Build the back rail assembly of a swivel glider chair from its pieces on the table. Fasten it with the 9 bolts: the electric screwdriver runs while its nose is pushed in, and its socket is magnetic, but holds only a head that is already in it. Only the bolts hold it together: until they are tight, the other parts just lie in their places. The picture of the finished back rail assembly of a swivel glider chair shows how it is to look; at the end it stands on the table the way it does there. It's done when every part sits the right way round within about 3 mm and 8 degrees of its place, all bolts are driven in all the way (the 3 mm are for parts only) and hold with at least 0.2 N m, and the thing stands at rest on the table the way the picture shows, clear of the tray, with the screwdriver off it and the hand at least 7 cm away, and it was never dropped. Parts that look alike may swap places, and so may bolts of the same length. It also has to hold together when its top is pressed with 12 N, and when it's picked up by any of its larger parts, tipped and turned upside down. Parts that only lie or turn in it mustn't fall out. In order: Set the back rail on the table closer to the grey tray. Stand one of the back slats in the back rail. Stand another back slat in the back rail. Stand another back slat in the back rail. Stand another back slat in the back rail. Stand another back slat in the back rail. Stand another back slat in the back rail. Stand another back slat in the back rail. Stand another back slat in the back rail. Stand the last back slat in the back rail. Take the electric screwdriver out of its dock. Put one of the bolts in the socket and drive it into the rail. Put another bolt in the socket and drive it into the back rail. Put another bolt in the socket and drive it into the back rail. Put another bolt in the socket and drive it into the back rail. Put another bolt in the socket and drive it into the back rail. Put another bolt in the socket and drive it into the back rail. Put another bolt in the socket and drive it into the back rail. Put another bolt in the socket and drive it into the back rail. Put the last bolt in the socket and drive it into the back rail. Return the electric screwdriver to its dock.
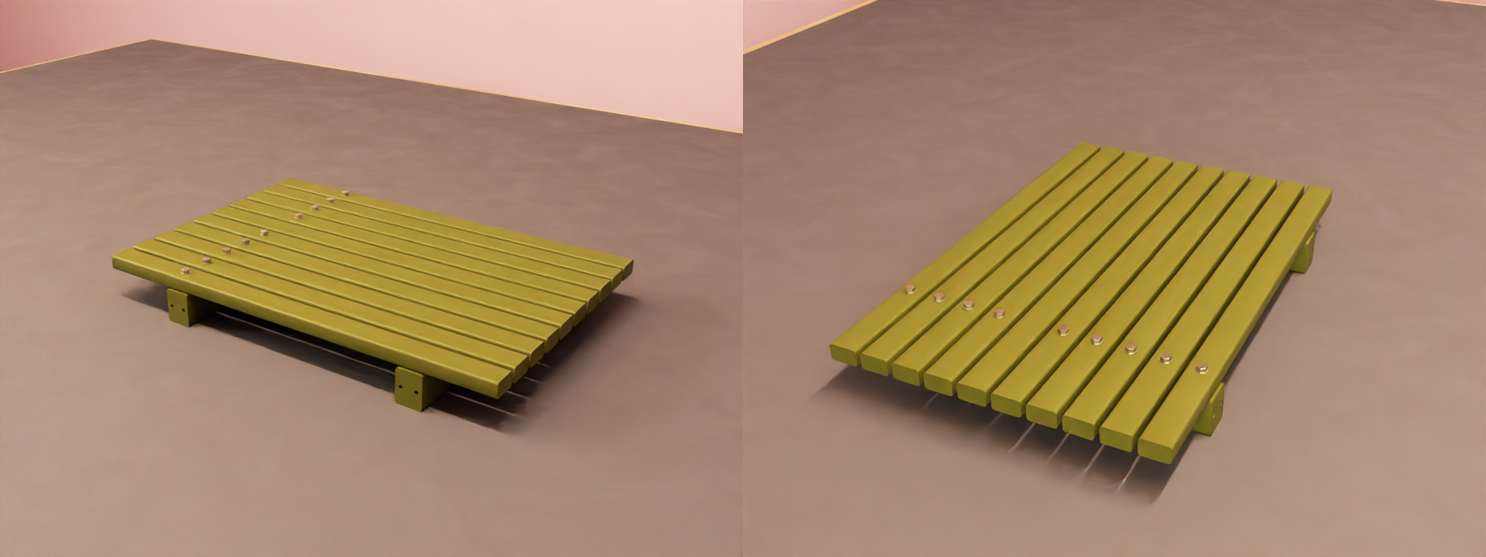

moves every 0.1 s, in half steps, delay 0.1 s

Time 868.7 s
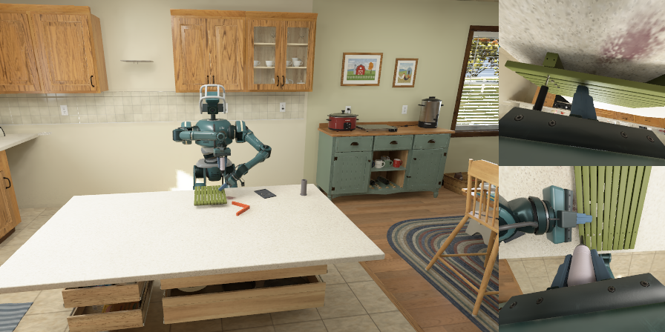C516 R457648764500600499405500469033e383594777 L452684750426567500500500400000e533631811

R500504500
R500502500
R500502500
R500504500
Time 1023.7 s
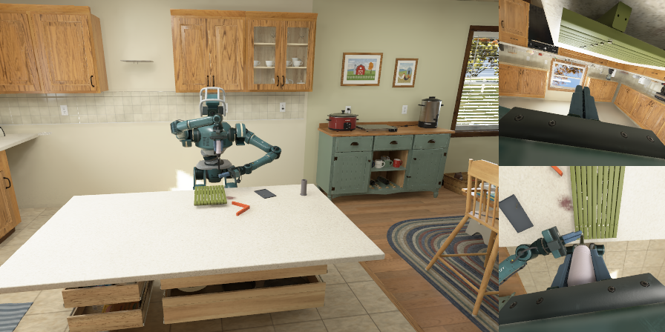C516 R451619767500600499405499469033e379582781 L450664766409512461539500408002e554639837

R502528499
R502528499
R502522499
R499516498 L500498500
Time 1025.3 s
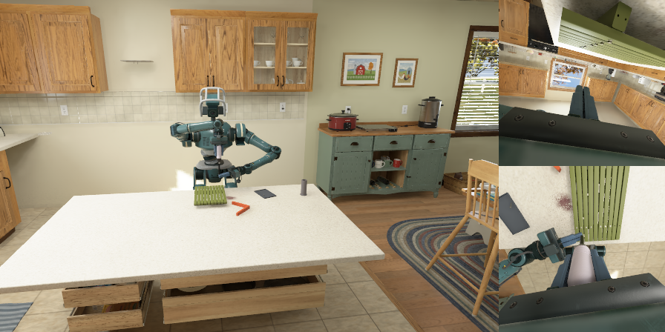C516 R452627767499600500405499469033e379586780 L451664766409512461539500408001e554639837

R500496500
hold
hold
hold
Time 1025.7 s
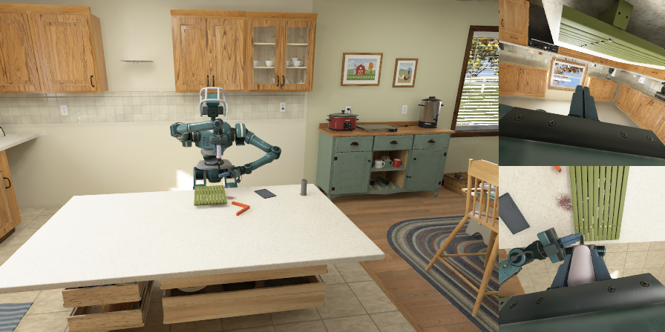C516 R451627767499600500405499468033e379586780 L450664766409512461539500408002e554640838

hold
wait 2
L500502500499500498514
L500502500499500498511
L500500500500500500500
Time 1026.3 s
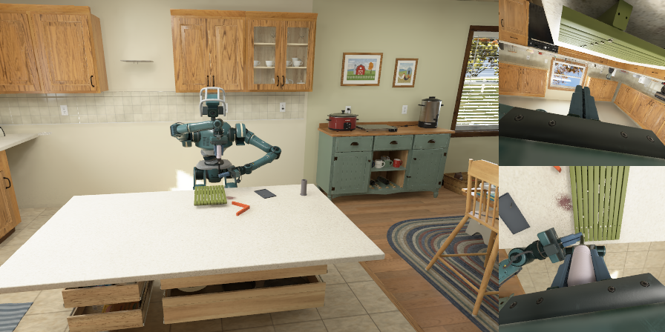C516 R452627766500600499405499469033e379586780 L451664766409512461539500408011e554640838

L500500500
L505500502
L519498507
L535496504501502497500
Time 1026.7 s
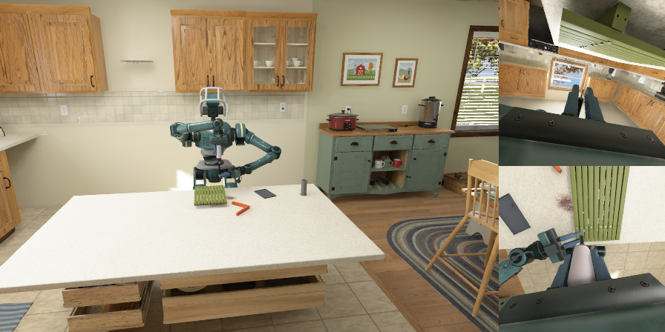C516 R451626766500600499405499469033e379586780 L452664767409512461539500408013e555639839

L550494490502504490500
R497496499 L540500468503508479487
R489494496 L509512448505514467500e486424427
R474498492 L470522443507518462500
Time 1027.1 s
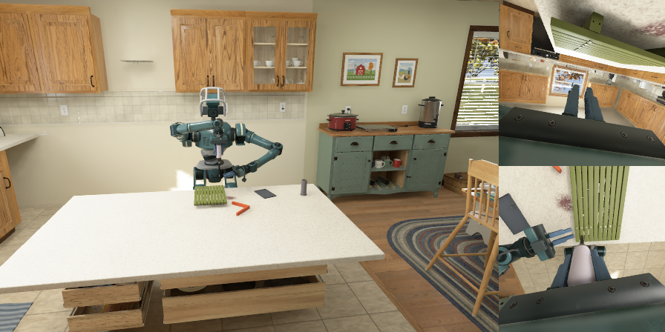C516 R450626766500600499405499469033e378586780 L458665759409529469531496405000e556628833

R453510489 L438528456508518464500
R434520486 L417530468507520466500
R421528481 L409532469507520468500
R415532477 L408530467508520470500
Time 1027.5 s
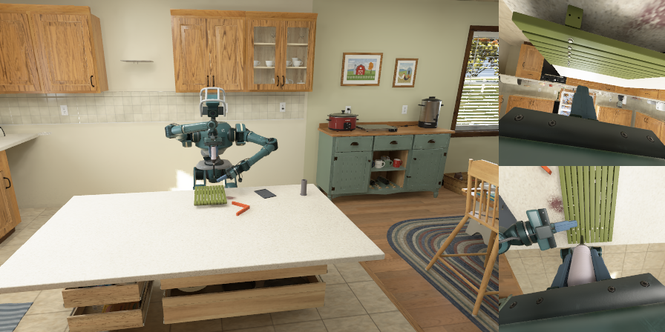C516 R438630763500600499405500468033e366589780 L443671753415549482518496402000e540616811

R418536478 L407530470507520473500
R425536481 L413526474506518475500e382474435
R433530482 L428524478506516480500
R445524486502502499500 L450524483504512485500
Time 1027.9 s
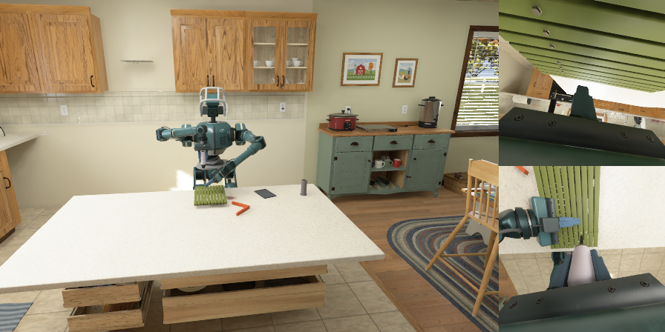C516 R420638758500600499405500469033e351594782 L424677746424565498502499400000e516611797

R464528492 L473532493503506492500
R481526498500500500500 L488530497
R494522501 L497524499
R498512501 L500514500
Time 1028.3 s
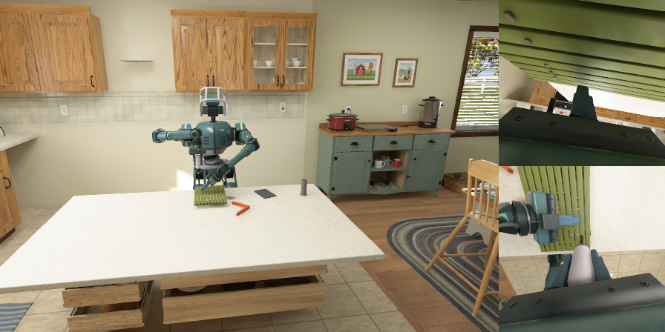C516 R416643758500600500405500469033e346598784 L421682745426567500500501400000e509615795

hold
hold
hold
hold
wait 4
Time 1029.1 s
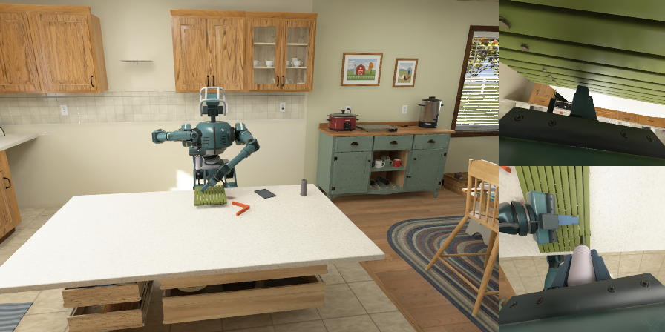C516 R416644758500600500405500469033e346598784 L421683745426567500501500400000e509615795

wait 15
R498502501
R498506501
R499510503
R500508504
R501508502
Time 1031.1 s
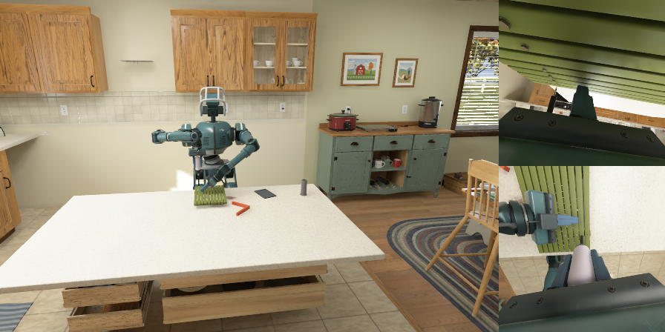C516 R416646758500600500405500469033e345599784 L421683745426567500501500400000e509615795

R501506502
R500504500
R500502500
R500504500
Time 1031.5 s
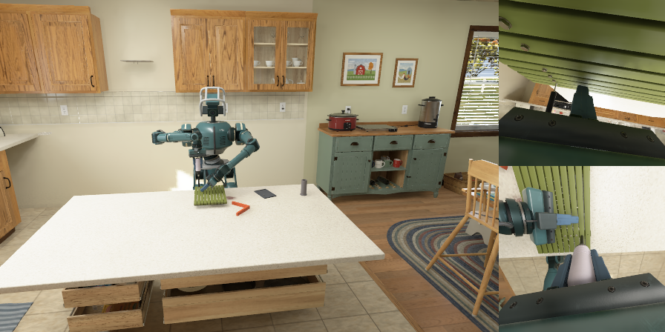C516 R416647758500600500405500469033e345600784 L421683745426567500501500400000e509615795

R500504500
R500504500
R498504501
R498504501
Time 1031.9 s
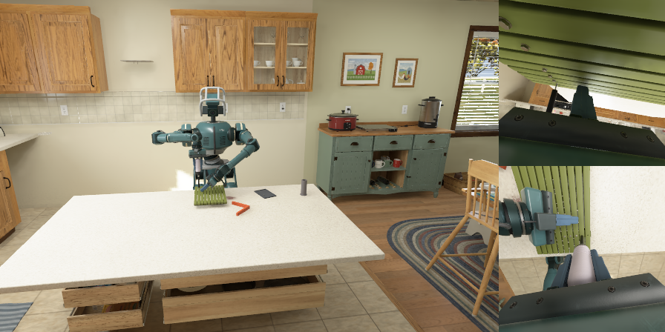C516 R416648758500600500405500469033e345600784 L421683746426567500501500400000e509615795

R498504501
R500504500
R500504500
hold
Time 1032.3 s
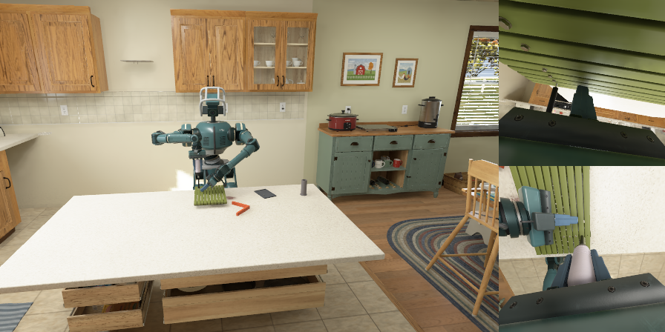C516 R416650758500600500405500469033e345601784 L421683745426567500501500400000e509615795

R501500502
hold
R501502502
R498504501
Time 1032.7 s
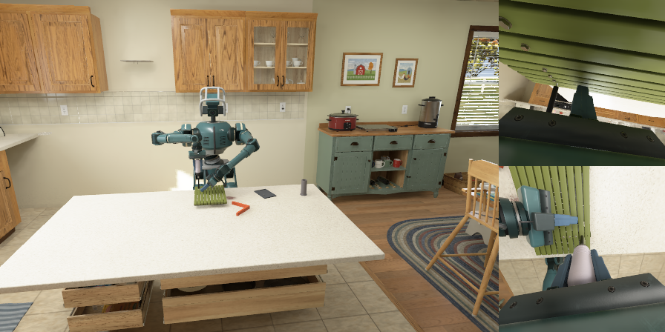C516 R416650758500600499405500469033e345601784 L421683746426567500501500400000e509615795

R500498500
hold
hold
hold
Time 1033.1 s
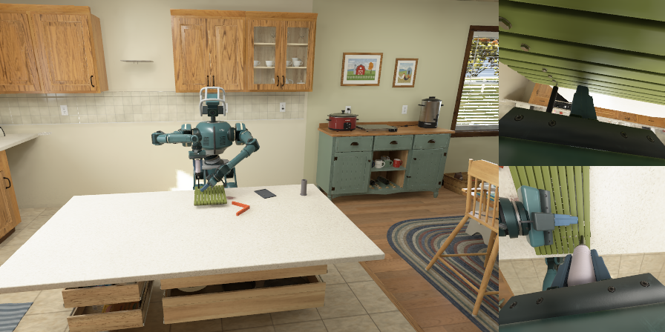C516 R416650758500600500405500469033e345601784 L421683745426567500501500400000e509615795

hold
hold
hold
hold
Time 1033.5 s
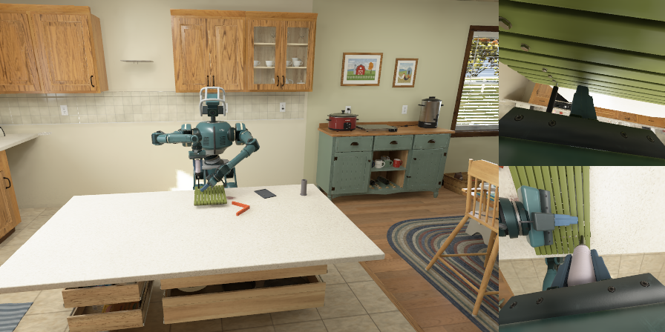C516 R416650758500600500405500469033e345601784 L421683746426567500501500400000e509615795

R502500499
hold
R503500501
R500500504
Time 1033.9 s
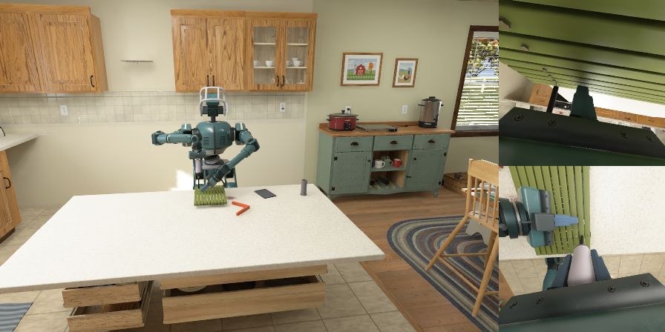C516 R416650758500600500405500469033e345601783 L421683746426567500501500400000e509615795

R498500505
R495500502
R496502500
R497502497
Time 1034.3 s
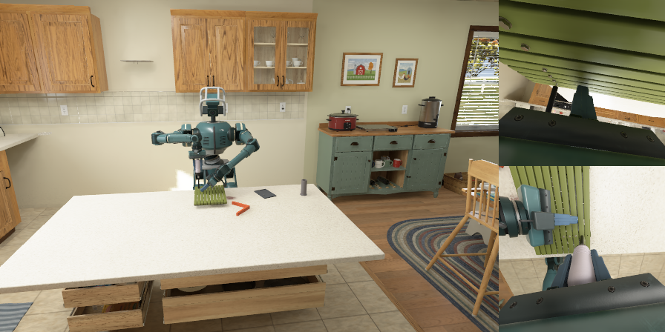C516 R416650759501600499405500469033e344601784 L421683746426567500501500400000e509615795

R500504496
R502504499
R503502501
hold
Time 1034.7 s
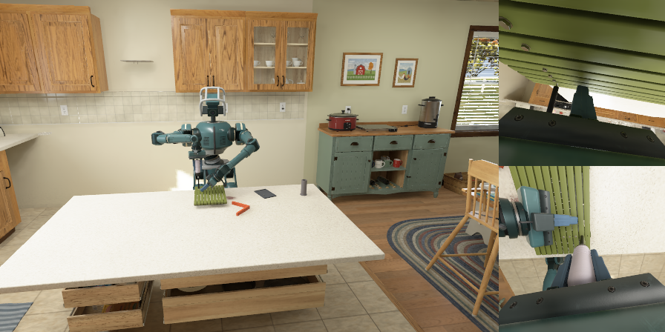C516 R416650758500600499405500469033e345601784 L421683746426567500501500400000e509615795

hold
hold
hold
hold
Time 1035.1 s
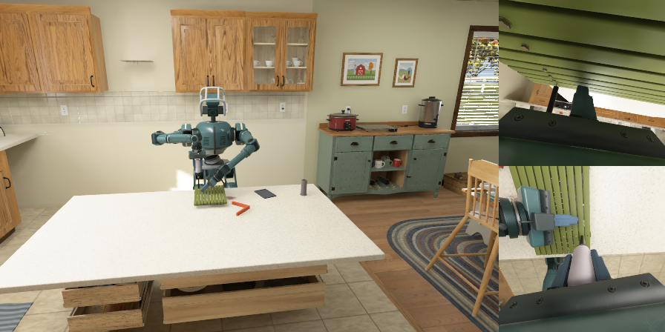C516 R416650758500600499405500469033e345601784 L421683746426567500501500400000e509615795

hold
R501506502
hold
R501508502
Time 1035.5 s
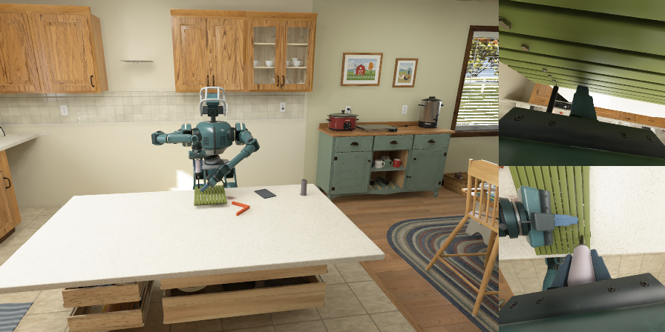C516 R416650758500600499405500469033e345601784 L421683746426567500501500400000e509615795

hold
R500508500
hold
R500508500
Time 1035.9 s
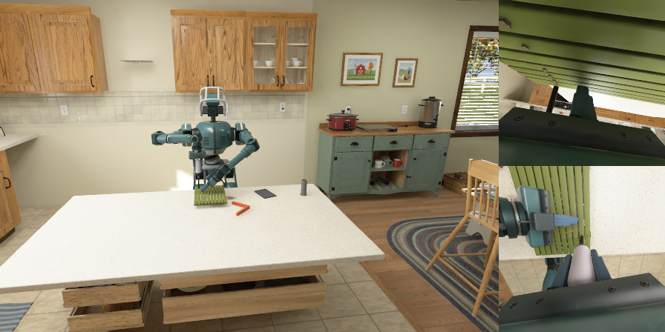C516 R416651758500600499405500469033e345601784 L421683746426567500501500400000e509615795

hold
hold
R500508500
hold
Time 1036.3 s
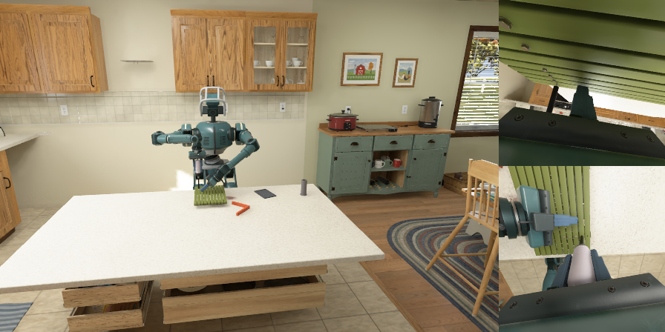C516 R416651758500600499405500469033e345602784 L421683746426567500501500400000e509615795

R501508502
R501508502
hold
R500508500
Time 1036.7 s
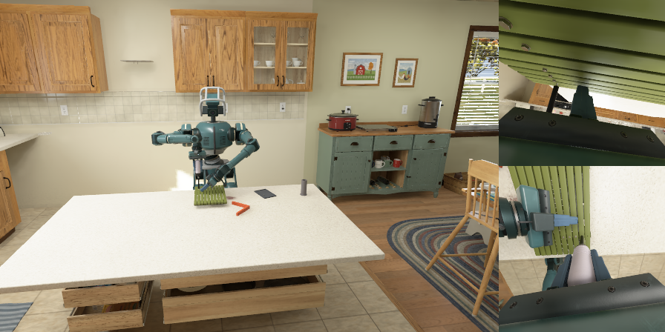C516 R416651758500600499405500469033e345602784 L421683746426567500501500400000e509615795

R500510500
hold
hold
hold
